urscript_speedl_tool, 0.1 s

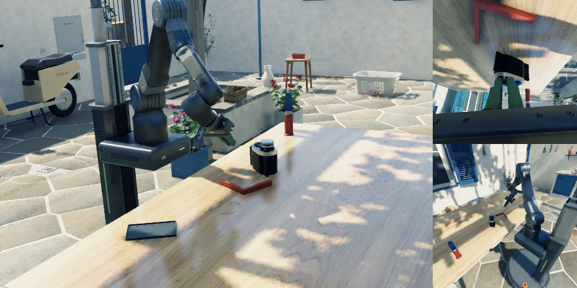R 24 509 1690, 48 71 51, -81 14 57, 8. Base. Camera 1441, -1 29 96, 100 5 0

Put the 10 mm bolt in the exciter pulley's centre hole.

speedl(in_tool([-0.155, -0.027, 0.141, -0.22, -0.47, 0.04]), a=5)
rq_move(255)
set_base([0.000, 0.000, 0.00])
